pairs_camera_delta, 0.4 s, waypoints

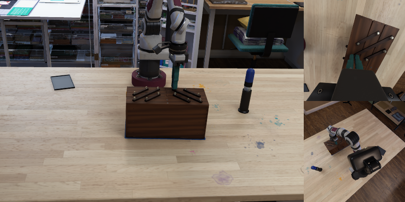R 87 -61 1441, -5 88 48, 22 48 -85, 5. Camera 808, 4 -88 -48

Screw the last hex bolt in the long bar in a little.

position x=+0 y=-1 z=+0 rotation rx=+0.8 ry=-24.7 rz=-13.6 grip=+15
